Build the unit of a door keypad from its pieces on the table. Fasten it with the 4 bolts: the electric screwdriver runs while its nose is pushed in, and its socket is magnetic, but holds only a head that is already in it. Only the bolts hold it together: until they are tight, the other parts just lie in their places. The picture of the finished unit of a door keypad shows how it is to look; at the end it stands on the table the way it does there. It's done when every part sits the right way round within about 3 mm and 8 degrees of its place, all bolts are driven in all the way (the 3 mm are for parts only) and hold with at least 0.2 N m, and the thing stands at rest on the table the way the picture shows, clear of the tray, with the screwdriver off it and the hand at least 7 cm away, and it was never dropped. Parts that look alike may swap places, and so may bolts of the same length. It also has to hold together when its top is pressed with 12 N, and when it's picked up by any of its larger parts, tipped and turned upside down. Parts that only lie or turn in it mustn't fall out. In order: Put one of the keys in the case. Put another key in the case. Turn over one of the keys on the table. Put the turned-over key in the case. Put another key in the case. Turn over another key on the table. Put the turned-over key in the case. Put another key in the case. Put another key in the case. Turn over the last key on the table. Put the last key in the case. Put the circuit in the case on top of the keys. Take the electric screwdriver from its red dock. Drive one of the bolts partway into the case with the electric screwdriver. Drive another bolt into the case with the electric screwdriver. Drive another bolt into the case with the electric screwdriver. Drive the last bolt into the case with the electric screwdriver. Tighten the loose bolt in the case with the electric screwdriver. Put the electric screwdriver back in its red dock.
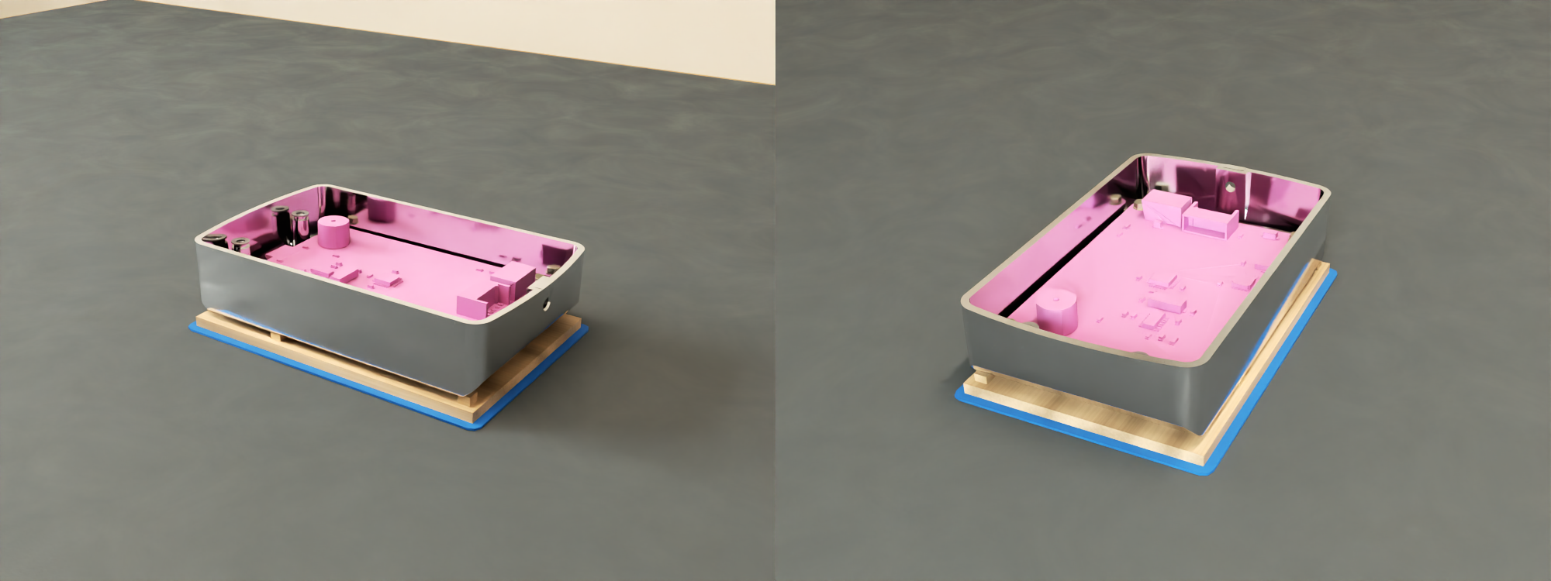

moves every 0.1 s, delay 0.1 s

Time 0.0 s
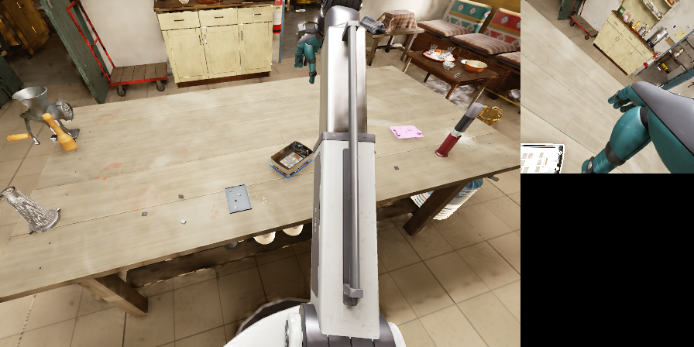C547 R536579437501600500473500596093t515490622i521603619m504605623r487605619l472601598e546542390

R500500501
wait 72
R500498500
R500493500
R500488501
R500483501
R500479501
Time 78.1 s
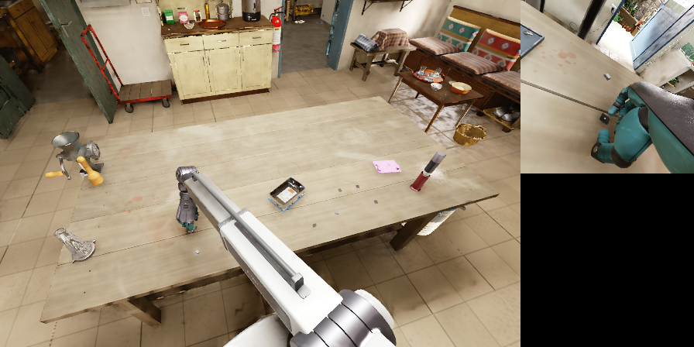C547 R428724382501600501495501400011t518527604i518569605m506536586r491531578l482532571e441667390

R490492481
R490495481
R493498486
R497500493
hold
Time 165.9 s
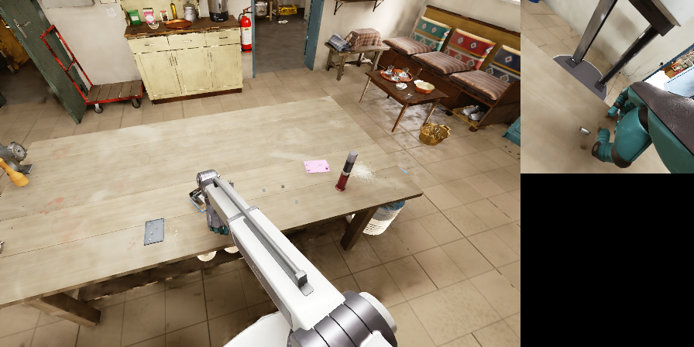C547 R465719375501600500531500405009t518528604i518568605m507536587r491531578l482532570e467661380

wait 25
Rt500499500
R502501504i500501500
R504502508
R506505512t500499500
R507508515
R506510514
R504510509
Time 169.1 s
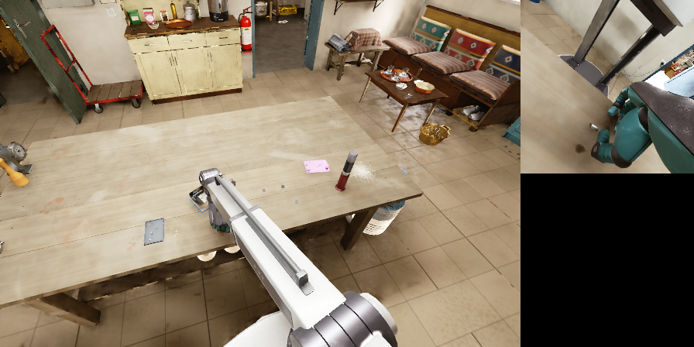C547 R468722380501600500531500405011t518527604i518569605m507536587r491531578l482532570e469664385

R502508506
R500505505
R499503506
R499501506
R499500506
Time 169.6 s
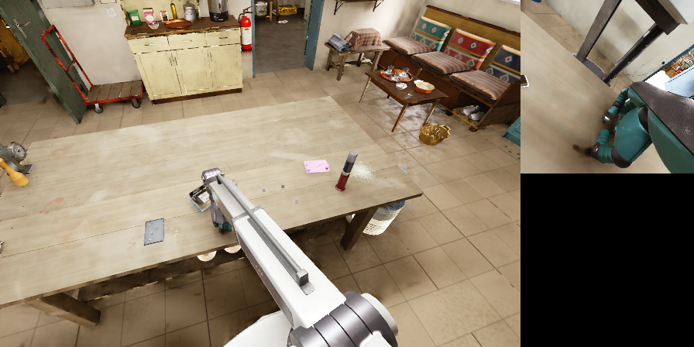C547 R468725383501600500531500405011t518526604i518569605m507536587r491531578l482532570e468666387

R499500506
R499498506
R500495505
R500492500
R499490495t500501500i500499500
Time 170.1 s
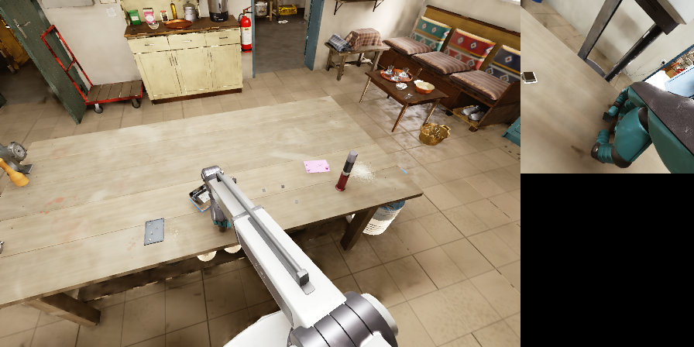C547 R467723386501600500531500405011t518526604i518569605m507537587r491531578l482532570e468665390

R498490487t500502499i500498499r500500499l501501500
R498491479t499500500i500499500
R498494478t499500500
R498497482l500500501
R499499489
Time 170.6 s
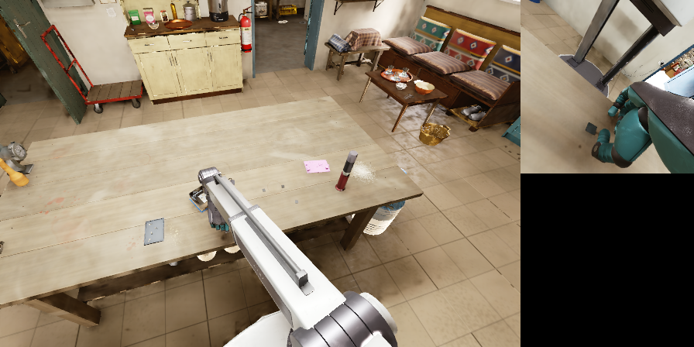C547 R466719378501600501531500405010t517527604i518568605m507536587r491531578l482532570e467662382

hold
Rt501500500
hold
hold
hold
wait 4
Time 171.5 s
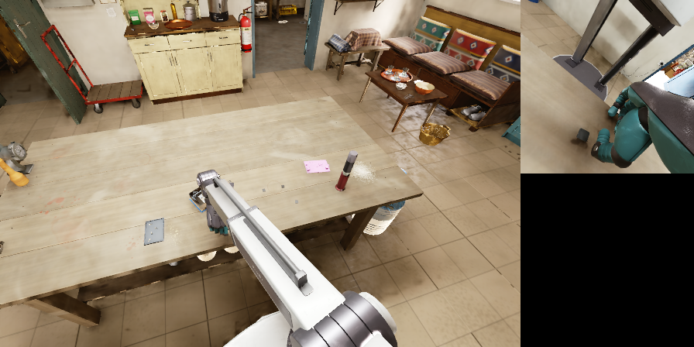C547 R466719375501600500531500405010t518527604i518568605m507536587r491531578l482532570e467661380

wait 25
R501497501
R501492501
R501488501
R501487500
R501490500
hold
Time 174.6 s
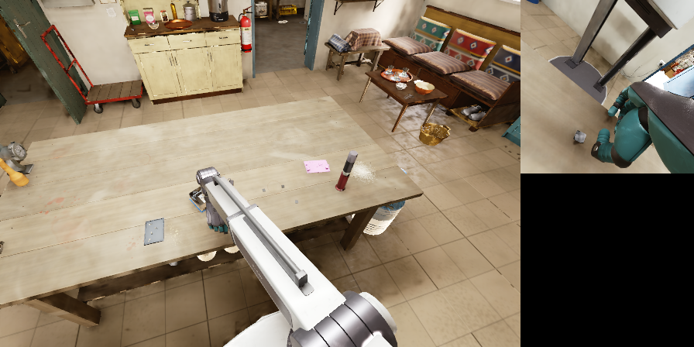C547 R466714375501600500531500405010t518527604i518568605m507536587r491531578l482532570e467657379

R500498501
hold
hold
hold
B500499500
B503492500
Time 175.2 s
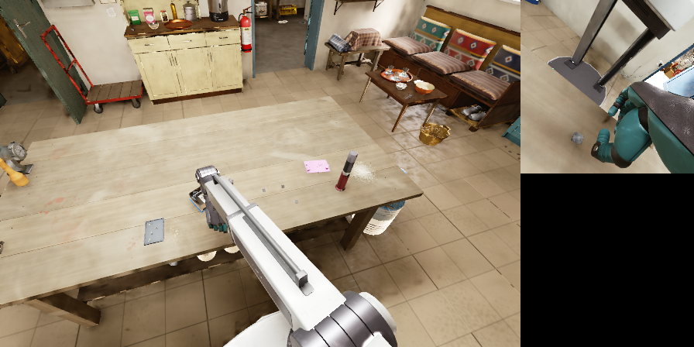C547 R466714375501600500531500405010t518527604i518568605m507536587r491531578l482532570e467656379

B507478500
B512464501
B515455501
B515454500
B512461500
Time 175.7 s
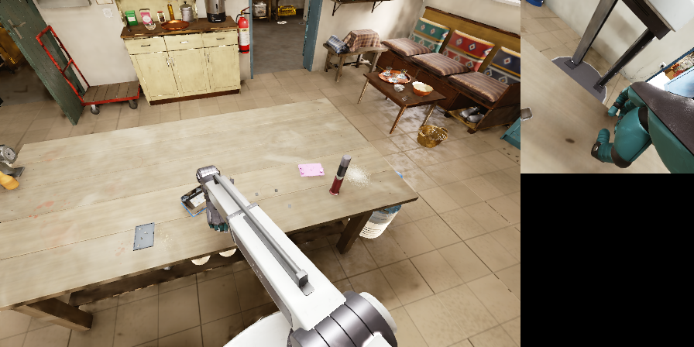C547 R467712377500600500533500406010t518527604i518568605m507536587r491531578l482532570e470655383

B508474501
R499500499
hold
hold
hold
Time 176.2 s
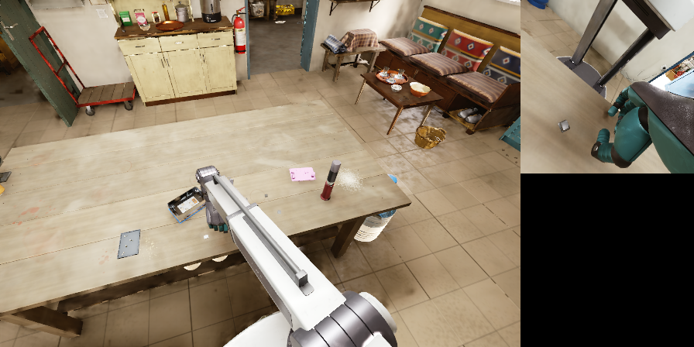C547 R459714374501600500530500405010t518527604i518568605m507536587r491531578l482532570e461657379

hold
hold
hold
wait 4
R500500500
R496502497500499500500
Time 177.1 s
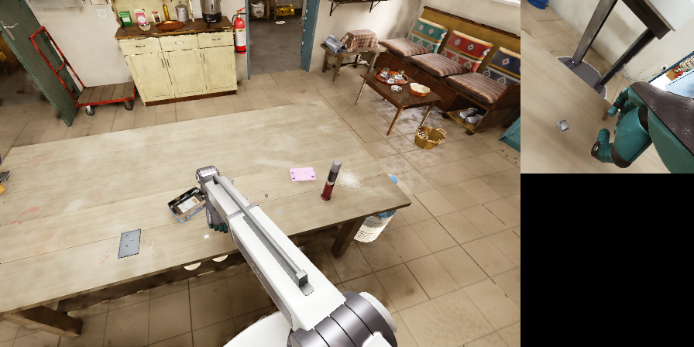C547 R460714375501600500530500405010t518527604i518568605m507536587r491531578l482532570e461657379

R489504493500498500500
R480506486500496500500
R472508480500495500500
R467509477499495500500
R467509478499495500500
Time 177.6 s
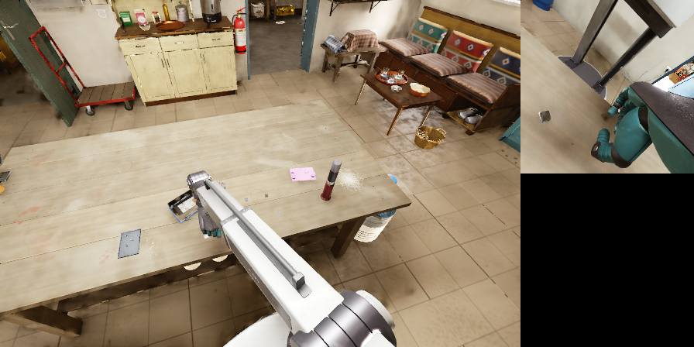C547 R452716369501600501535500406010t518527604i518568605m507536587r491531578l482532570e453659374

R474507483500495501500
R483504489500497501500
R492501495
hold
hold
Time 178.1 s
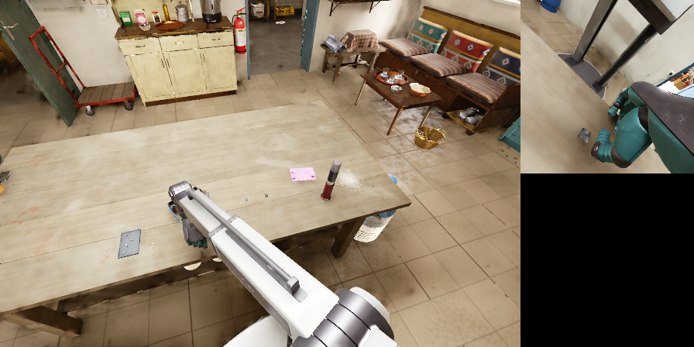C547 R440719361501600500541500409010t518527604i518568605m507536587r491531578l482532570e442662367

hold
hold
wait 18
R500499503
R500498506
R500499509
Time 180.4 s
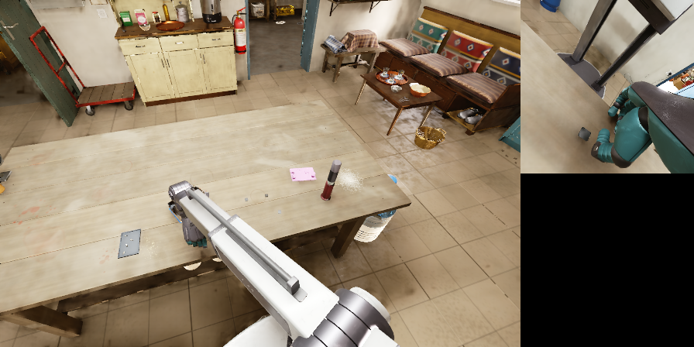C547 R440719362501600500541500409010t518527604i518568605m507536587r491531578l482532570e442662367

R500503512
R500507512
R500510510
R500508506
R500504503
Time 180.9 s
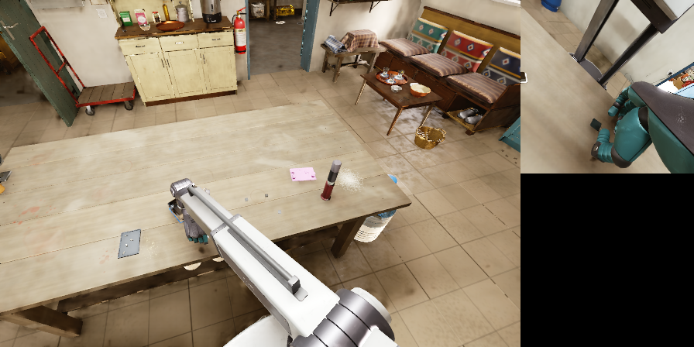C547 R440722367501600500541500409010t518527604i518568605m507536587r491531578l482532570e441664372

hold
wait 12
R501500501
R503503502500501500500
R505506503500503500500
R505508503500503500500
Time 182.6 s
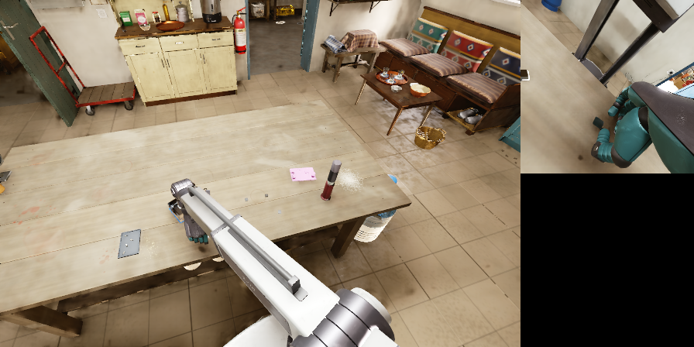C547 R440723368501600500540500408010t518527604i518568605m507536587r491531578l482532570e442666373

R504508503
R503506502
R501503502
R501502501
hold
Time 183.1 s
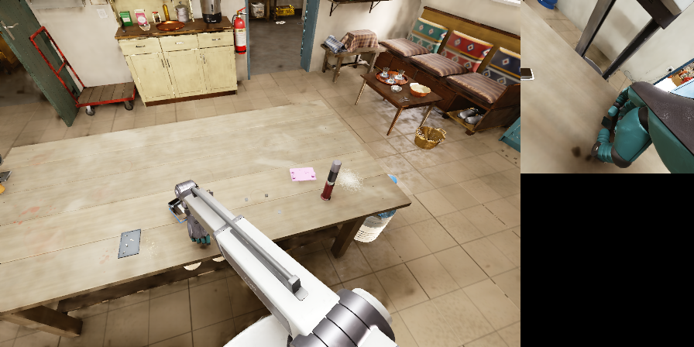C547 R441726368501600500538500408010t518527604i518568605m507536587r491531578l482532570e443668374

R500502501
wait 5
Ri499501502
hold
hold
R500503502t500501500i500500501
Rt500504500i501496500
Rt500505500
R501502501
Ri500496500
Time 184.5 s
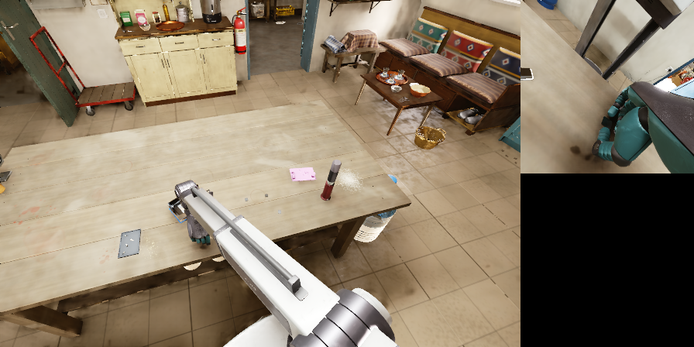C547 R441726368501600500538500408005t518530604i518565604m506536587r491531578l482532570e443668374

Rt500502500i500496500
Ri500496500
R500501502t500503500i501496500
Rt500503500i500500501
R500502502t500500499i500499499l501500500
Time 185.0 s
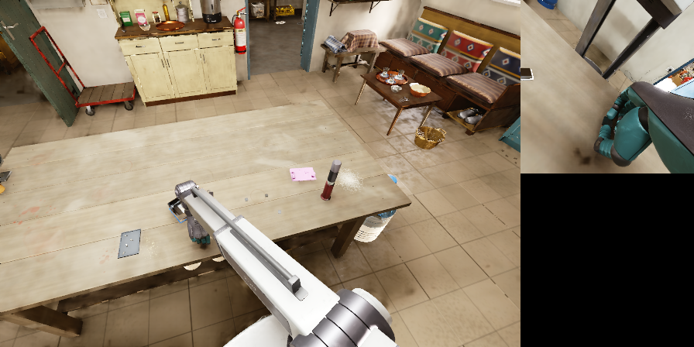C547 R441727368501600500538500408000t518535604i519560604m506537587r491531578l482532570e443668374

Rt500501499i500497499m500498496r500499496l501500497
Rt500501499i500497499l502499496
R500502501t500502499m500498496r500499496
Rt500502499i500497499m500498496r500499496l501499496
Rm500498496r500499496
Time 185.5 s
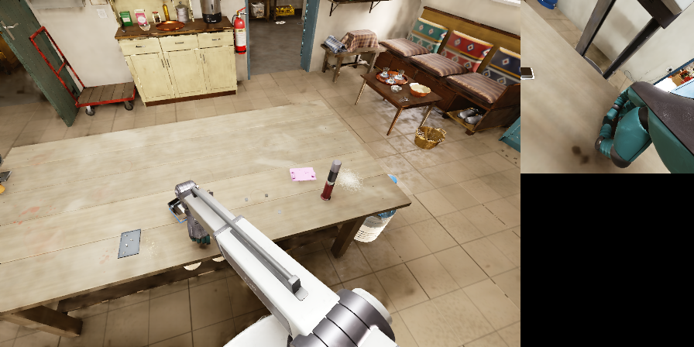C547 R441727368501600500538500408000t518535603i519560603m507534582r492530574l483531566e443668374

Rm500499496r500499496l501500497
R501503501m500499496r500499496l501500498
Rr500499496l501500498
Rm500500497
R500502501r500500497
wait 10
Ri500497500
hold
hold
hold
hold
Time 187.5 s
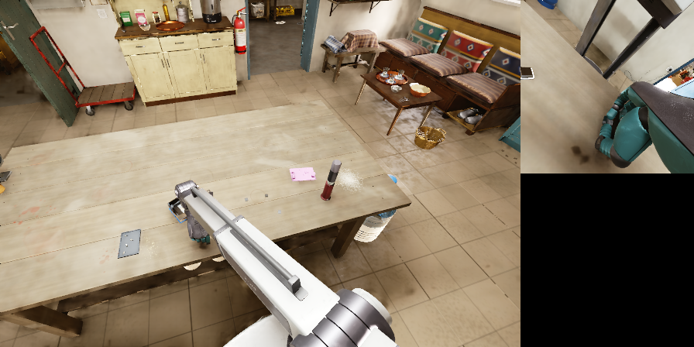C547 R441727368501600500538500408000t518536603i519560604m507533575r492529568l483530561e443668374

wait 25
R501501501
hold
R500500501
R500500501
R501500501
R501499501
hold
R500498501t501502499i501496498
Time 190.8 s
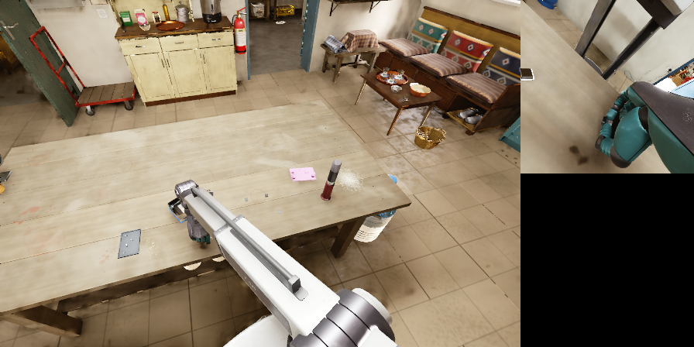C547 R441726368501600500538500408000t518536603i519558603m507533575r492529568l483530561e443668374

R499495502500501500500t500503499
R499490503500502500500
R497485507500505500500
R495482512500510501500
R492484517500514501500i500496498
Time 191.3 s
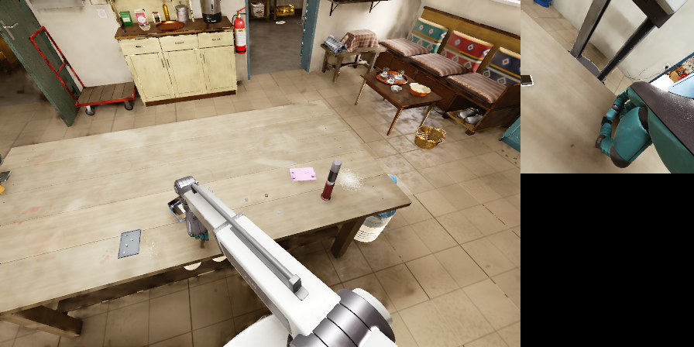C547 R440721370501600501533500406000t518536604i519558603m507533575r492529568l483530561e443664375

R491487520500517500500
R491490522500519500500
R491491522501519501500
R491492521501519501500
R491493521501519500500
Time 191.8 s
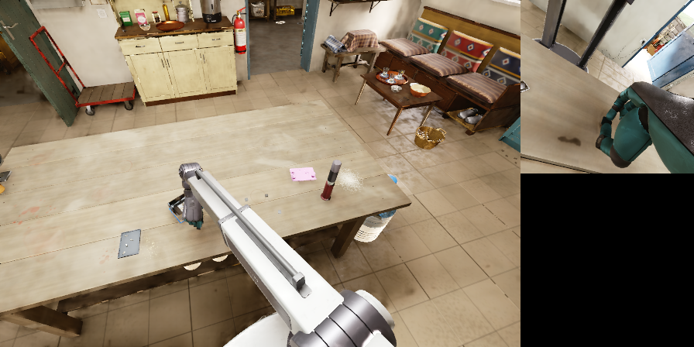C547 R435715382501600502498502400000t518537604i519558604m507533575r492529568l483530561e446658389

R491493521501518500500
R491493522501518500500
R492494521501519501500
R492495521501519501500
R492495522501519500500
